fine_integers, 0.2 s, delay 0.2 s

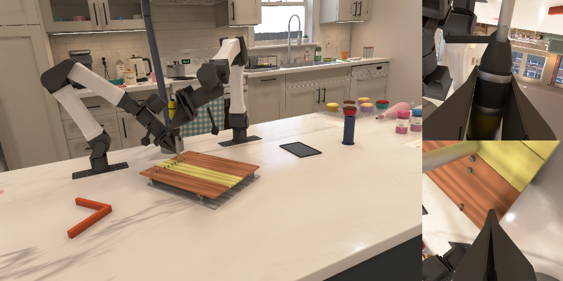R 184 -34 53, 29 59 -76, -32 -69 -66, 0. L 247 -53 174, -33 -86 -38, 93 -36 0, 32. Camera 1169 -317 412, -88 38 -30, 41 91 -7
18413,-3402,5331,-23798,5277,-2098,0,24702,-5342,17380,18050,12364,-12059,3174

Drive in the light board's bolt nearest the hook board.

18411,-3405,5333,-23800,5288,-2086,0,24708,-5689,18586,17970,11898,-12132,2173
